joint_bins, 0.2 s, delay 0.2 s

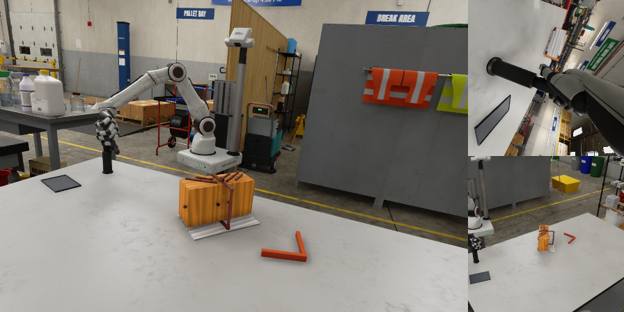R joints 28 27 100 -73 -86 4, 738 -71 154, 91 22 -36, -24 97 0, 0, tips 89 137 113, 32 83 125, 7 71 108, -17 76 119, -41 64 88. Torso joints 357. Base. Camera 1332 1050 503, -81 -51 -30, -56 82 10

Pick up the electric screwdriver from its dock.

128 128 128 128 128 128 0 126 129 127 128 127 127 128 127 127 128 127 126 128 127 127 128 128 128 128
